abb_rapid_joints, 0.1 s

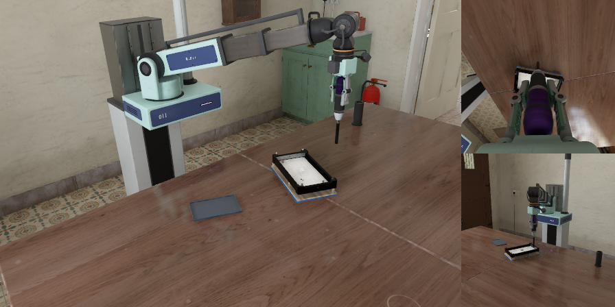R joints -25 102 130 129 0 -102 -55, 685 302 263, 0 1 -100, 99 -17 0, 32. Torso joints 605. Base. Camera 1396 -670 658, -72 53 -44, 61 79 -5
MoveAbsJ [-25.3,102.5,129.7,129.2,0.2,-102.3,-55.0], vmax, fine, tool0;
g_MoveTo 32.4;
Set_torso [605.0];
Set_base [0.0,0.0,0.0];

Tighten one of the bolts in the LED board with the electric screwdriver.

MoveAbsJ [-20.7,101.9,130.1,129.6,0.0,-101.8,-59.6], vmax, fine, tool0;
g_MoveTo 22.6;
Set_base [0.0,-0.1,0.0];
